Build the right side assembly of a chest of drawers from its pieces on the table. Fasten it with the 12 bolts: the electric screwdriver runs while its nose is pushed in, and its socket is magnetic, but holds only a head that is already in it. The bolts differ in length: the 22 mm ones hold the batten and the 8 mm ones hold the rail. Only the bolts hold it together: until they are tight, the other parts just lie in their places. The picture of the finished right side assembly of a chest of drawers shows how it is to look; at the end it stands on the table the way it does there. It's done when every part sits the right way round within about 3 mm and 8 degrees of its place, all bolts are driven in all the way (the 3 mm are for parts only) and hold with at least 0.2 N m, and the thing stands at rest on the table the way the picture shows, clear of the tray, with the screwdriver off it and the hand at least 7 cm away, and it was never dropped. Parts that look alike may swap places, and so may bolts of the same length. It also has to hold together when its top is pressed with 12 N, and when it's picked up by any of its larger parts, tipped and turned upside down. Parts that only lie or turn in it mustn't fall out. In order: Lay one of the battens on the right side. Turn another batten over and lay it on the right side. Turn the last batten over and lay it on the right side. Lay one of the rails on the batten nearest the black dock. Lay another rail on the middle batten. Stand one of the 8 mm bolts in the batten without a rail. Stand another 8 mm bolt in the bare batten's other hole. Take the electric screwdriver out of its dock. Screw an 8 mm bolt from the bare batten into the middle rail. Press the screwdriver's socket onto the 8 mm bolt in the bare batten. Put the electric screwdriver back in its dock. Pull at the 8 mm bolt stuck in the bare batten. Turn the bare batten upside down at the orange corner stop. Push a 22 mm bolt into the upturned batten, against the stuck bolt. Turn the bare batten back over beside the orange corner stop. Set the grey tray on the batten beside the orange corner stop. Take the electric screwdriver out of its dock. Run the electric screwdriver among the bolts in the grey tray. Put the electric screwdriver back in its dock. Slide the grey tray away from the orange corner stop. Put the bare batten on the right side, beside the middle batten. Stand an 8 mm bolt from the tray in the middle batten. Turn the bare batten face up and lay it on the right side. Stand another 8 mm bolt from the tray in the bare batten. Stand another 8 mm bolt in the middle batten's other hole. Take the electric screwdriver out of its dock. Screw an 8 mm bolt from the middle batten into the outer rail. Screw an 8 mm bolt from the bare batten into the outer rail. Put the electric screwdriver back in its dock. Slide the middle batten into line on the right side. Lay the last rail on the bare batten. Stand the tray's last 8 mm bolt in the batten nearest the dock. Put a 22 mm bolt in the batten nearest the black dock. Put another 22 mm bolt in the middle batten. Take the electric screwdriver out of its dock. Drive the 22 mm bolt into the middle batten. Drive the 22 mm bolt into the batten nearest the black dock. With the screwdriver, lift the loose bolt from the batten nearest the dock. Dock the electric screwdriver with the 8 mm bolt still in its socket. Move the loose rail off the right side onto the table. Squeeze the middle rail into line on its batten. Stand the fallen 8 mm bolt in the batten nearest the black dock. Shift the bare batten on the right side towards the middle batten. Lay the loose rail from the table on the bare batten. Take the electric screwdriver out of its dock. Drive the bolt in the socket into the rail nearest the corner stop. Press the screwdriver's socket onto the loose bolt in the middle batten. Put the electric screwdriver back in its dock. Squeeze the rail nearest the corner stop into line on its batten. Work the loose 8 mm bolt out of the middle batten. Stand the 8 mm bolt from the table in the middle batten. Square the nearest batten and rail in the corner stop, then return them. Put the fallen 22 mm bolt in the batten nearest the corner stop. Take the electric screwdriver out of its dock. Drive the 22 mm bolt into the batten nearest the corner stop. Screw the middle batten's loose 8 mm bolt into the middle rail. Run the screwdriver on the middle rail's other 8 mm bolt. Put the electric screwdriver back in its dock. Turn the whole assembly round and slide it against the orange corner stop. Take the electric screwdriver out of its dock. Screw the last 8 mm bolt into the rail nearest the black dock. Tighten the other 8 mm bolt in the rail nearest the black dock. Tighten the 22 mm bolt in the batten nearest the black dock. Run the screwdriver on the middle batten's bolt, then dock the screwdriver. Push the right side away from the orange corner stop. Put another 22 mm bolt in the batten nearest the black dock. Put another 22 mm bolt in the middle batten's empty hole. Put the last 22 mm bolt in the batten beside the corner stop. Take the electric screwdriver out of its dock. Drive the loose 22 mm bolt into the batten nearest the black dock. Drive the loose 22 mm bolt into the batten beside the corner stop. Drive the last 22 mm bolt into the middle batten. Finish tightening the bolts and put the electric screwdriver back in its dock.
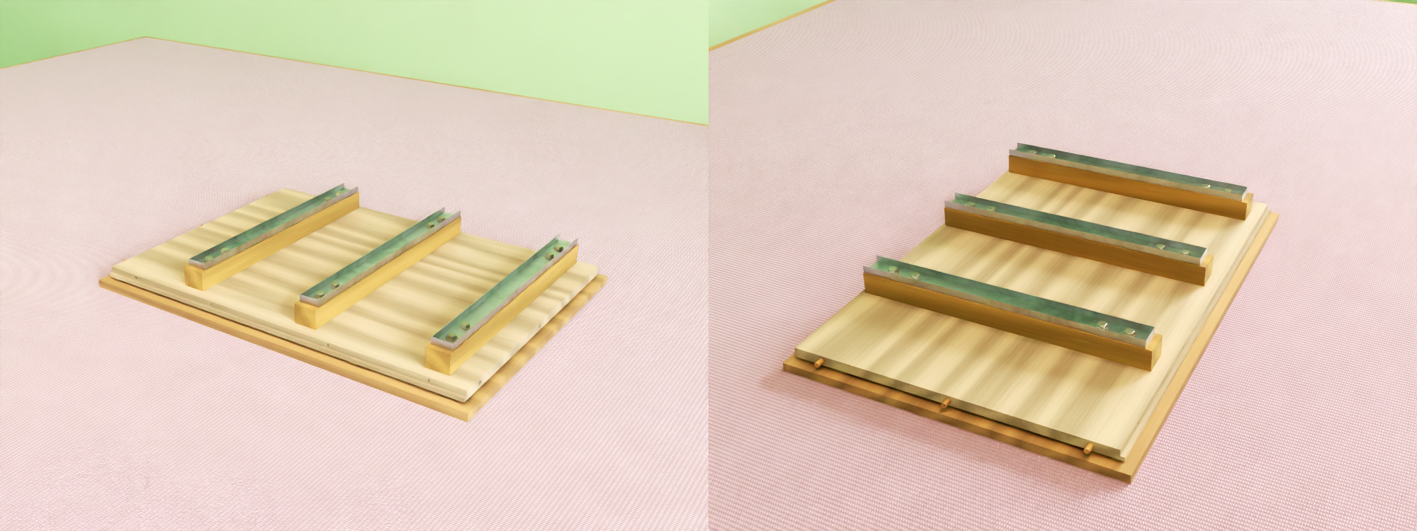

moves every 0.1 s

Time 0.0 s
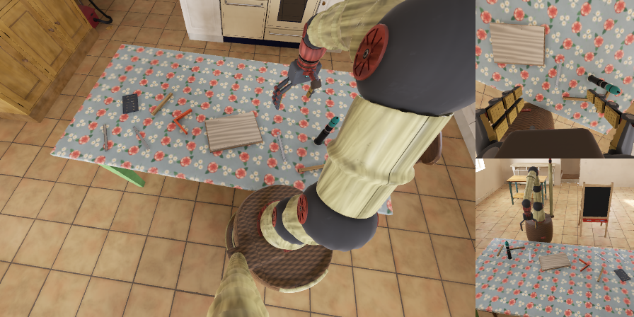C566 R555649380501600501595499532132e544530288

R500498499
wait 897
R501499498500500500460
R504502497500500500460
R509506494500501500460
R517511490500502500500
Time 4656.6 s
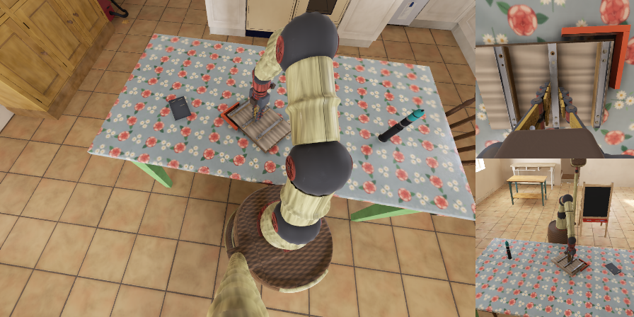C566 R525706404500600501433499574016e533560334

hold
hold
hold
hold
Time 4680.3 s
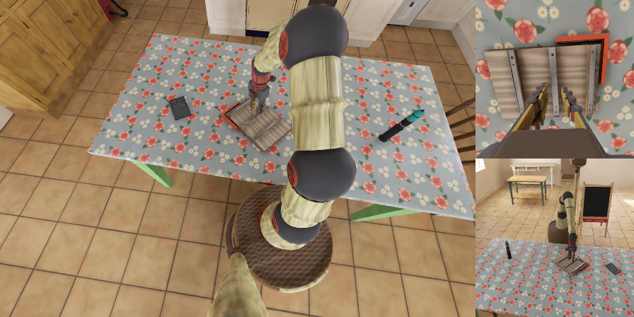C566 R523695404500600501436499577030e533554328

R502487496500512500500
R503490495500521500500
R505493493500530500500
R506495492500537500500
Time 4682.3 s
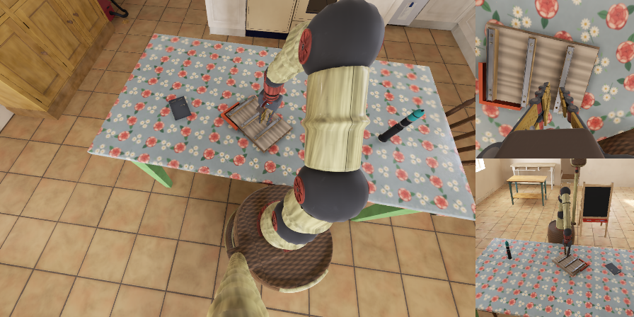C566 R535693387500600501578501437020e539546316

R506500490500544500500
R506499490499544500500
R506498490500544500500
R506499489500544500500
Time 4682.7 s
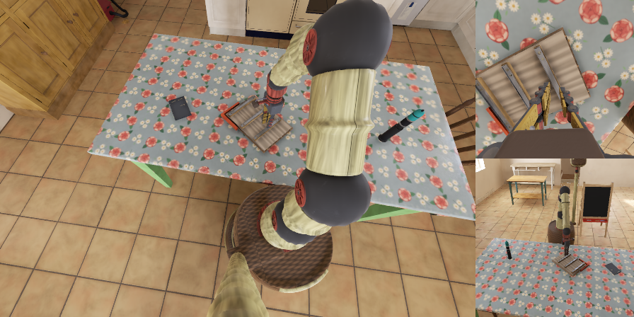C566 R538693383500600501524501403020e540545314

R506499489500544500500
R506499491500544500500
R506499491500543500500
R506500491500542500500
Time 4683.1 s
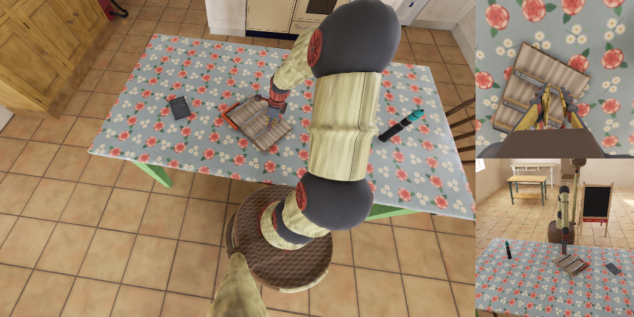C566 R540694380500600501468501405020e541544312

R505499492500537500500
R504499493500531500500
R503499495500522500500
R502499496500513500500
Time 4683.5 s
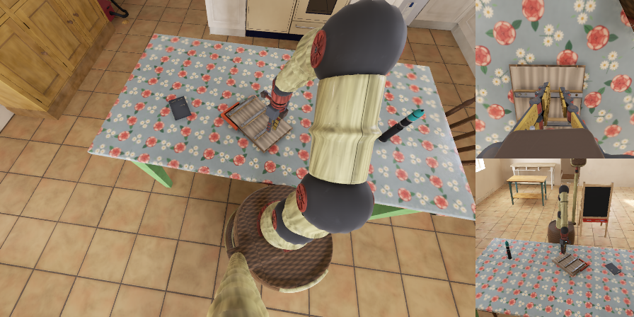C566 R542694377500600501427500431020e542544311

R501498498500506500500
hold
hold
hold
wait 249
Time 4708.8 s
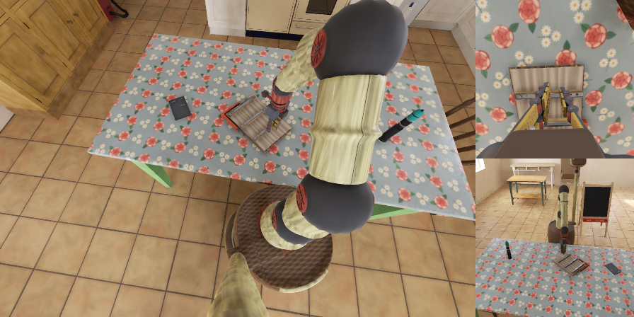C566 R542694377500600501425500433020e542544310

R500495499
R501491499
R506486499500498500500
R512482498500494500536
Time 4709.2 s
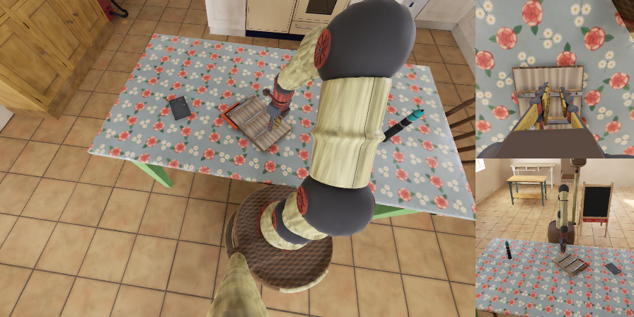C566 R544690376500600501427500432020e542542308

R521478498500488500500
R530477497500482500500
R541478498500476500500
R548479498500472499500
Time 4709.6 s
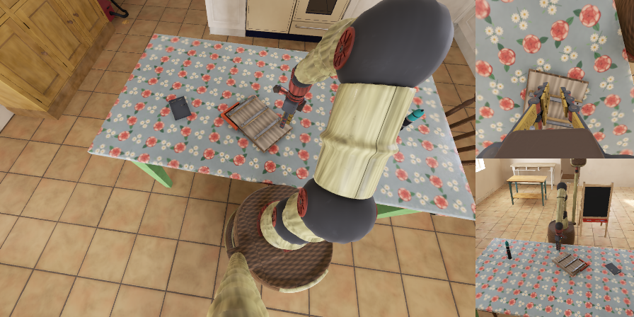C566 R558681376499600501450501413028e546539302

R551480499500470499500
R552482498499469499500
R551482499499469499500
R551481500500469499500
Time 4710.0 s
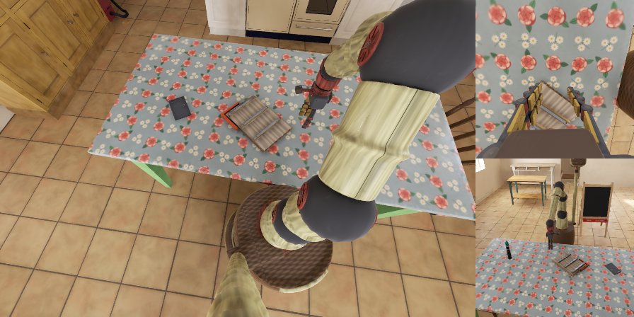C566 R577674376499600501487500401057e553537300

R552479499500469499500
R552478498500469499500
R552479498500469499500
R552479499500469498500
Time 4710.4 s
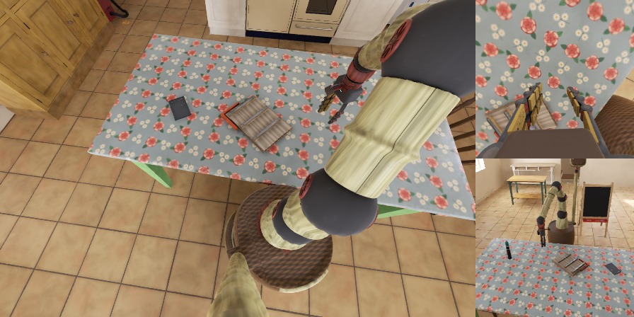C566 R599666376499600501533501406056e560537299

R552480499500469498500
R552480499500469499500
R551480498500469499500
R550479498500469499500
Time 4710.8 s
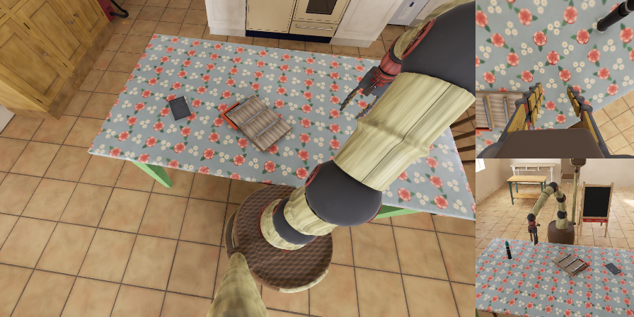C566 R624657376500600501575501434056e568539301

R550479498500469498500
R550480497500469498500
R550480497500469499500
R549479497500469499500
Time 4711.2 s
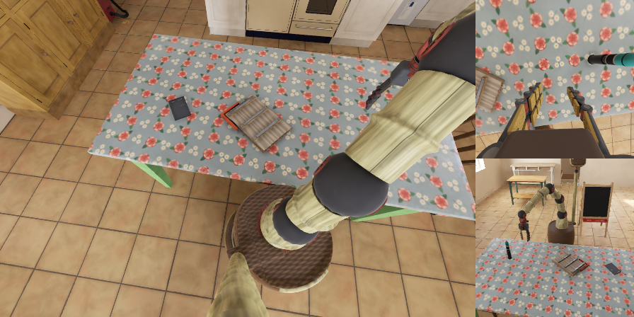C566 R646649376500600501597500475056e577541303

R549480498500469499500
R549483498500469499500
R550490498500469499500
R552495498500469499500
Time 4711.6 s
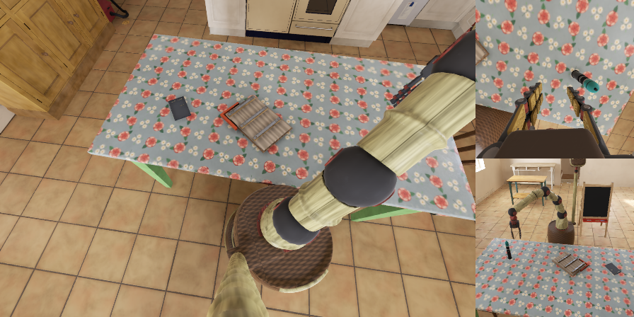C566 R667643376500600500598500521056e589547307

R553500499500470499500
R551503499501471499500
R544504498501474499500
R536503497501479499500
